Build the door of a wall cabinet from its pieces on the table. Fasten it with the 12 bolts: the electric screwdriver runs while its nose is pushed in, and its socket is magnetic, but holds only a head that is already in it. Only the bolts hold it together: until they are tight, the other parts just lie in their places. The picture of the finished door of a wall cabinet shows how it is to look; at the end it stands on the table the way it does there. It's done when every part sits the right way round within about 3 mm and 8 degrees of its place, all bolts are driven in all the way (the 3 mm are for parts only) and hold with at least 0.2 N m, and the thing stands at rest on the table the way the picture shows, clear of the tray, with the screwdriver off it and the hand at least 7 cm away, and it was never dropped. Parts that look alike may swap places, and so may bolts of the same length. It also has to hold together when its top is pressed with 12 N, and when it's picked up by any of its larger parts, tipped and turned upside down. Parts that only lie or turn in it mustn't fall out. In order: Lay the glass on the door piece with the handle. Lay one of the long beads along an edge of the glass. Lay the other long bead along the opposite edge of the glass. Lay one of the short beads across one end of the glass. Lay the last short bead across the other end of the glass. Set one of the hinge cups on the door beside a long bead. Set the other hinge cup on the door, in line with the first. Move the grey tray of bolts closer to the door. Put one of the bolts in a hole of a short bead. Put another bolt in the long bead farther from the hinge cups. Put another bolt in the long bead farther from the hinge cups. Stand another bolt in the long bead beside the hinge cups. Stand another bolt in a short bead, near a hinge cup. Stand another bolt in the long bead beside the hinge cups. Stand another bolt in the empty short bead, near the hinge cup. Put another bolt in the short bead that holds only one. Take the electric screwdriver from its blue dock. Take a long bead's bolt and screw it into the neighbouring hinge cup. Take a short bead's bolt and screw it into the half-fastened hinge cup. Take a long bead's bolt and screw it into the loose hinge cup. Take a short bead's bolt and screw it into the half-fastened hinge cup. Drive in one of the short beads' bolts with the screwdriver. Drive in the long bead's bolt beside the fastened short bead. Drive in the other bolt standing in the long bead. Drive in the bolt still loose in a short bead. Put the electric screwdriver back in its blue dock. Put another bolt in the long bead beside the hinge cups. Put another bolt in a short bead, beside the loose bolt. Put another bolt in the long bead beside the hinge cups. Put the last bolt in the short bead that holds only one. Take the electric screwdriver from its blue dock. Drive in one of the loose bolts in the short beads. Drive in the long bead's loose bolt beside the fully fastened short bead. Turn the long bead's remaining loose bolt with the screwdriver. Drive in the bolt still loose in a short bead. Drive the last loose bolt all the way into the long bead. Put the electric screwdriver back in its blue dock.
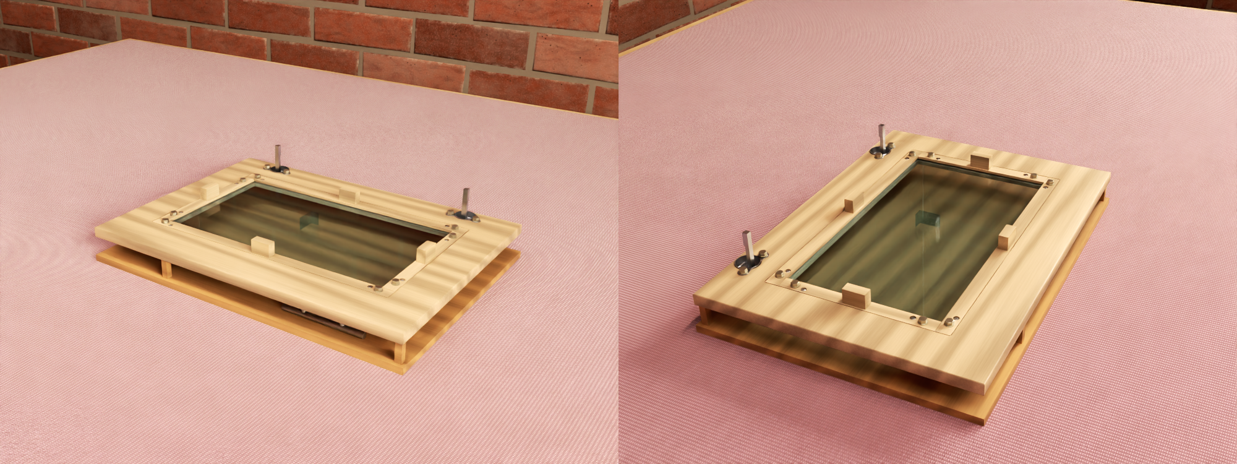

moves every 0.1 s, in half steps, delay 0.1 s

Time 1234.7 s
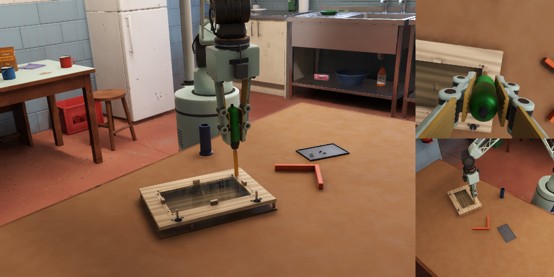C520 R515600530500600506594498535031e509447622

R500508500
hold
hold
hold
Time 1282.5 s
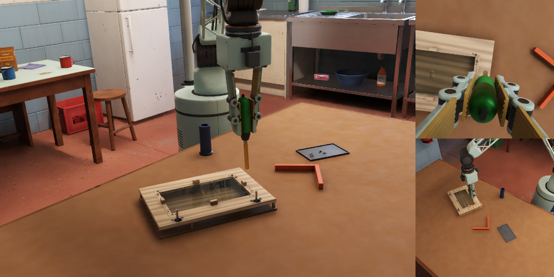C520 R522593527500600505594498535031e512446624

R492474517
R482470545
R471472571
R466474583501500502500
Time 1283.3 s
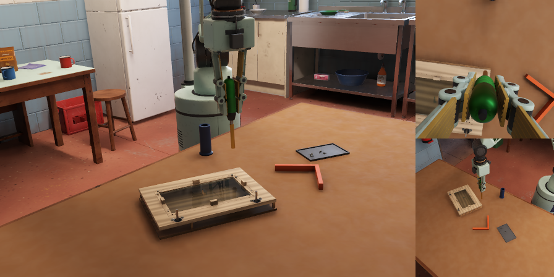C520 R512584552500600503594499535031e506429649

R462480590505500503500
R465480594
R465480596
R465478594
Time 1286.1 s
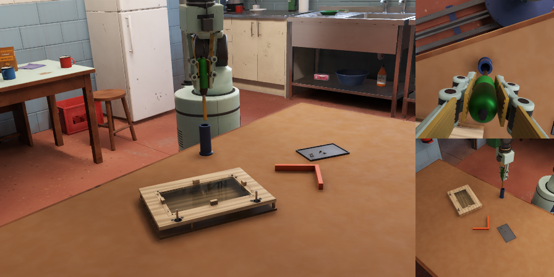C520 R494579596498600506594500535031e500417681

R495526510
R495530506
R499542502
R502556499
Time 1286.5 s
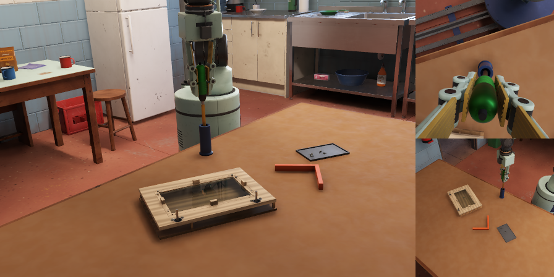C520 R493585598498600506594500535031e500417679

R502568499498500501500
R502570499
R500558500
R499542502
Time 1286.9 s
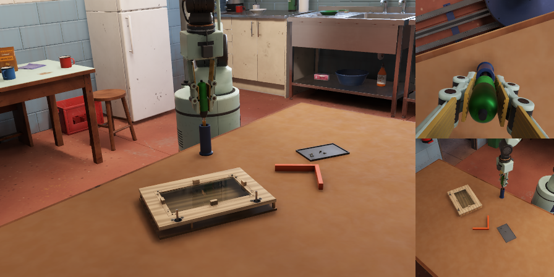C520 R493601597498600506594500535031e499422665

R499528502
R499520498
R501514498
R501508498
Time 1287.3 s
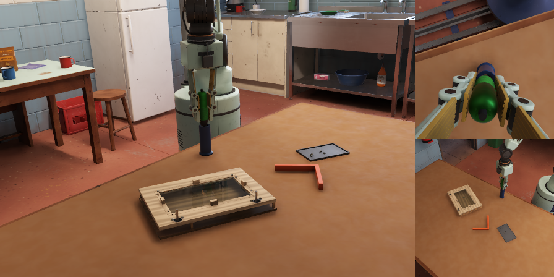C520 R493606598498600505594500535031e499424661

R499504498
hold
hold
hold
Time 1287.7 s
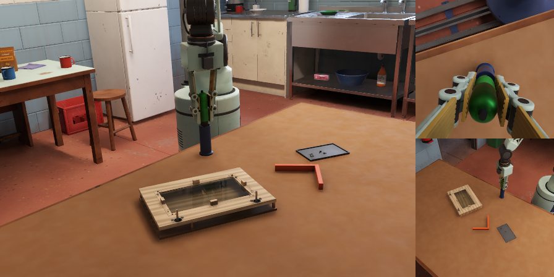C520 R493607598498600506594500535031e499424660

hold
hold
R499502496498500501524
hold
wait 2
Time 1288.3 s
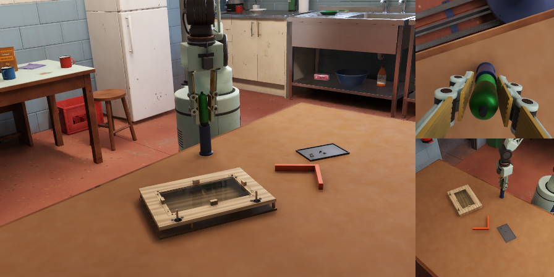C520 R493607597498600505594500535047e499424659

R501498502
R501490502
R500476500
R498454501
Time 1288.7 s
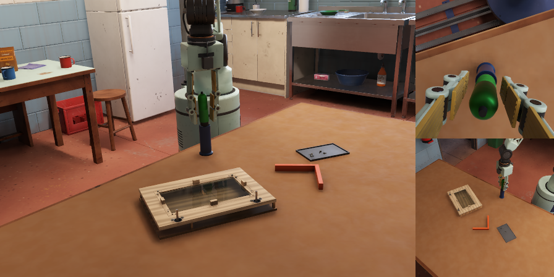C520 R493606597498600505594500535055e499424660

R498436501
R501418502
R502412499
R500412500
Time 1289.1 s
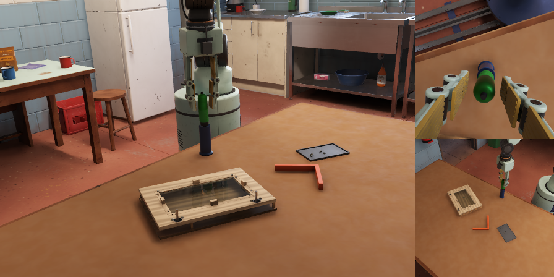C520 R493593597498600504594501535055e499419672

R498422501
R499444502
R499464502
R500484500
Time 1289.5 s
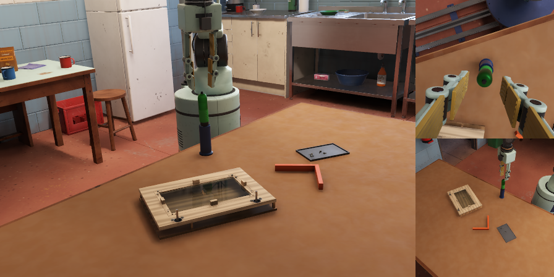C520 R493576598498600504594501535055e500416686

hold
hold
hold
hold
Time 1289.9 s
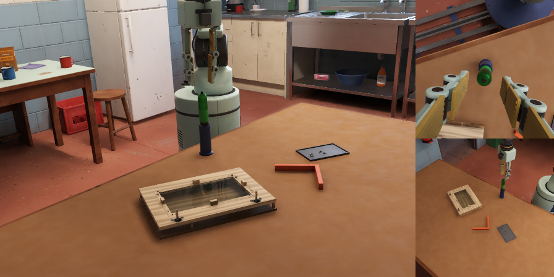C520 R493574598498600505594500535055e500415686

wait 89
R500498500
R506490498
R517480495500504500460
R537470491500512500460
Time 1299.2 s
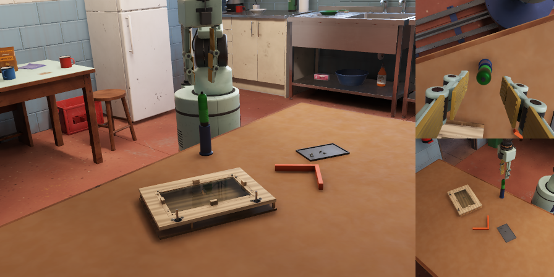C520 R494573597498600505594500535055e500415687

R557466488498520501460
R577470486498526501500
R591480484498528499460
R594492481498528499500
